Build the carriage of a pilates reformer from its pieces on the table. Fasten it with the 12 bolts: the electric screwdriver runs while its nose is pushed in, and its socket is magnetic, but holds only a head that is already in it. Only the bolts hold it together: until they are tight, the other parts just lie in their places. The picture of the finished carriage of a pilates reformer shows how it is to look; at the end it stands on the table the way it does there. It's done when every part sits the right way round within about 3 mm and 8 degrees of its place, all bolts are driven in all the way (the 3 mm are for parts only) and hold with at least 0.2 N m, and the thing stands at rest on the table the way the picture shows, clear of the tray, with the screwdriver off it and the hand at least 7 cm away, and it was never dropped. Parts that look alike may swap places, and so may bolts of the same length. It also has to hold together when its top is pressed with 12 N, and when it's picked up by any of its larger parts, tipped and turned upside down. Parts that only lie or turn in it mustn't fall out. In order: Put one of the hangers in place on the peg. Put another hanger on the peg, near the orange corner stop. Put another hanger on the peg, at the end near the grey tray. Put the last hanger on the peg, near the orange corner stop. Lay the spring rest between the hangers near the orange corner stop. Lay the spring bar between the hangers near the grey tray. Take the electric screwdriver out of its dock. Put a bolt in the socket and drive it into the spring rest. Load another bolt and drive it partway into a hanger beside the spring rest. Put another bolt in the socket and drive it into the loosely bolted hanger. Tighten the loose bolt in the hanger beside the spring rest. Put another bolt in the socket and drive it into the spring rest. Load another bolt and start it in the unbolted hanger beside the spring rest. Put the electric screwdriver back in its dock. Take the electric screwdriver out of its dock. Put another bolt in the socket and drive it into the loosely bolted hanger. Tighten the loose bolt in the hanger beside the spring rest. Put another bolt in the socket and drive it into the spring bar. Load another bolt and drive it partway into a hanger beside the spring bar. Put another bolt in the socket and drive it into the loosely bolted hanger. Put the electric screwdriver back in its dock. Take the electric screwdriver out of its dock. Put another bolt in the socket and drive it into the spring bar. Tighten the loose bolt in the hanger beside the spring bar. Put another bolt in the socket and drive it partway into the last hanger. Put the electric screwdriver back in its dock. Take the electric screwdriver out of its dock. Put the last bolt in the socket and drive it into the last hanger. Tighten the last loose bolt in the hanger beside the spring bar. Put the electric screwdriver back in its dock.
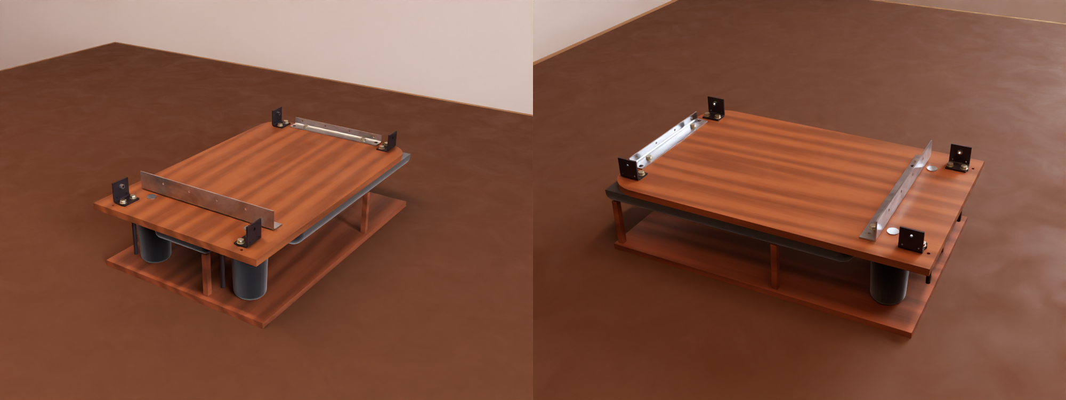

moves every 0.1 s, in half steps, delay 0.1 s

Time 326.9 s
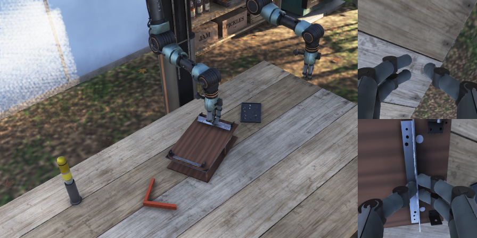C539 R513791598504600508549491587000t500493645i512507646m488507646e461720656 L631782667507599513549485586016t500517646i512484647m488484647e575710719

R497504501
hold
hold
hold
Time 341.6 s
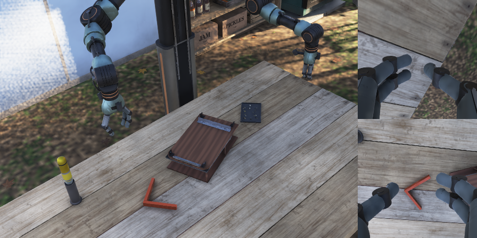C539 R421746543500600500567500574049t500466645i512533646m488533646e403674620 L631782667507599514549485586016t500517646i512484647m488484647e575710719

B495480500
B493468499
R488504497 B490456499
B488447499
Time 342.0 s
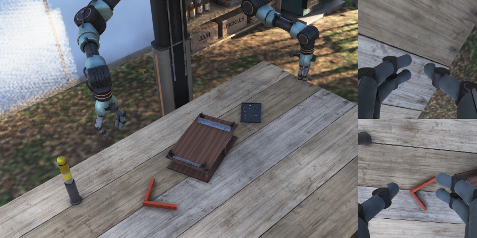C539 R410745538499600500567501574049t500466645i512533646m488533646e391674614 L620782662507599513549485586016t500517646i512484647m488484647e563710713

B486442498
B486440498
B486440499
B488445499
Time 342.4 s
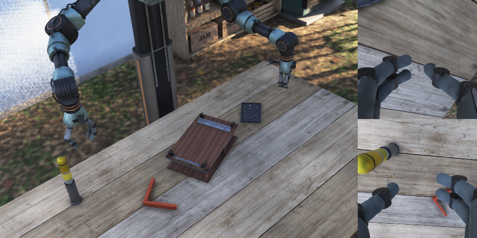C539 R384746525500600500567500574049t500466645i512533646m488533646e366674602 L594781648508599514549484586016t500517646i512484647m488484647e539710700

B489451498
B491460499
B494472500
B496484499
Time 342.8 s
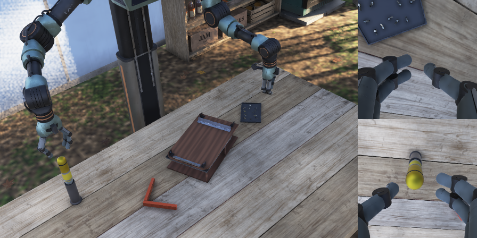C539 R366747517500600500568499574049t500466645i512533646m488533646e350674594 L577781639508599514549484586016t500517646i512484647m488484647e523710692

hold
hold
hold
hold
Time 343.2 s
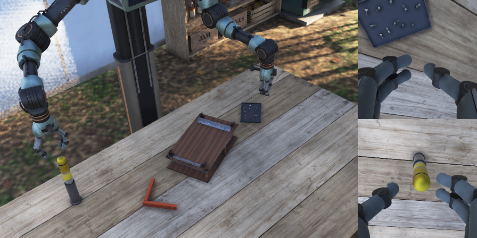C539 R367746517500600500568500574049t500466645i512533646m488533646e348674594 L578782640507599513550485586016t500517646i512484647m488484647e522710691

hold
hold
hold
hold
